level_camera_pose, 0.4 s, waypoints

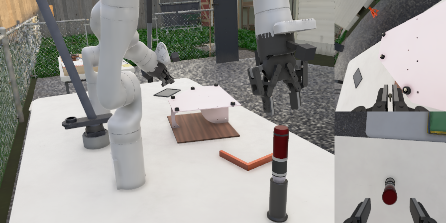R 230 224 676, 9 97 -21, -93 0 -37, 60. L -12 292 1263, 44 59 68, 22 66 -72, 6. Camera 510, -2 32 95, 100 6 0
R558556419509597479407500463060 L497573566544559568522566428006

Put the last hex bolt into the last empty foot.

L490575541568548555544533417005
